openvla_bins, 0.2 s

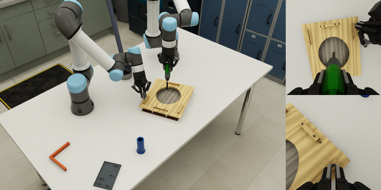R 3 -3 1697, 20 96 21, -93 25 -26, 6. L 148 -164 1606, 3 77 64, -85 -32 42, 30. Camera 1202, -3 -76 -65

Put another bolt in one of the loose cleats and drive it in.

128 129 130 128 128 128 16 128 128 128 128 128 128 55
